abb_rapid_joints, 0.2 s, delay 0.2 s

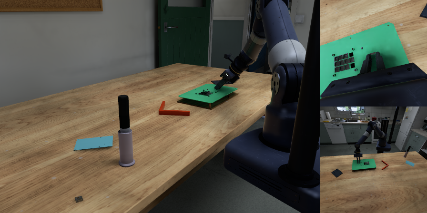R joints 39 60 65 51 43 -91, 634 -306 48, 61 19 -77, 30 -95 0, 16. Torso joints 430. Base. Camera -328 726 417, 78 -54 -33, -57 -82 -1
MoveAbsJ [38.6,59.7,64.8,51.5,43.2,-91.1], vmax, fine, tool0;
g_MoveTo 15.8;
Set_torso [430.1];
Set_base [0.0,0.0,0.0];

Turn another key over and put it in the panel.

MoveAbsJ [38.6,59.8,64.5,51.1,43.4,-90.6], vmax, fine, tool0;
g_MoveTo 29.8;
